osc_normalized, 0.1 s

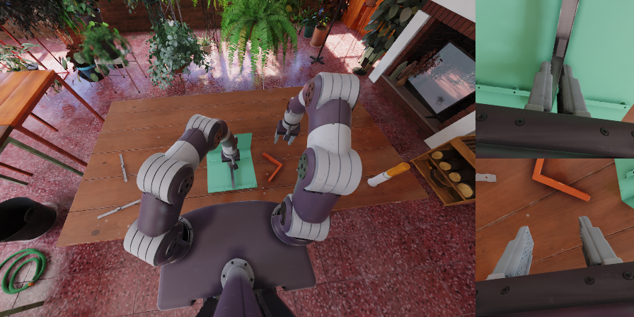R 458 -294 939, 0 0 -100, 25 97 0, 60. L 436 -21 787, 0 0 -100, 0 100 0, 13. Base. Camera 10 -9 1595, 49 -6 -87, -12 -99 0

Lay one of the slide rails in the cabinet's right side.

[0.000, 0.000, 0.000, 0.000, 0.000, 0.000, -0.28, 0.002, -0.001, -0.014, 0.000, 0.000, 0.000, 0.79, 0.000, 0.000, 0.000]
